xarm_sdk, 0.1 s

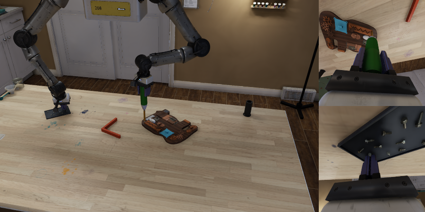R 103 -366 781, -33 -10 -94, 29 -96 0, 2. L 169 180 984, 2 -1 -100, -47 -88 0, 37. Base. Camera 1524 551 1780, -83 -17 -53, -20 98 0
right.set_servo_cartesian([103.1, -366.4, 781.5, 179.9, 19.9, 16.7])
right.set_gripper_position(14)
left.set_servo_cartesian([168.8, 180.4, 983.8, -179.9, -1.1, -27.9])
left.set_gripper_position(333)
base.move(0.0, 0.0, 0.0)

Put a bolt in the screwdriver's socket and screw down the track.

right.set_servo_cartesian([103.1, -366.3, 781.0, 179.9, 19.9, 16.6])
right.set_gripper_position(2)
left.set_servo_cartesian([168.6, 181.4, 983.8, -179.9, -1.1, -27.9])
left.set_gripper_position(0)
